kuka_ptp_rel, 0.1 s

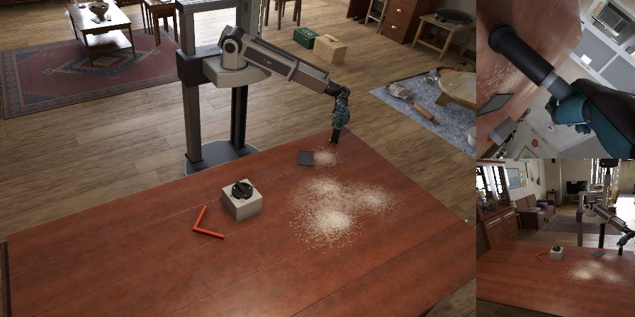R joints -49 70 164 -80 -87 16, 590 289 906, 19 -98 -10, 96 21 -16, 0, tips 34 65 101, 19 35 79, 5 29 74, -8 26 68, -19 28 66. Torso joints 678. Base. Camera 1615 -844 1919, -65 38 -66, 47 88 3

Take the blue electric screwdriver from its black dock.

PTP_REL {A1 0.00, A2 0.51, A3 -2.0, A4 0.02, A5 -0.09, A6 -0.50}
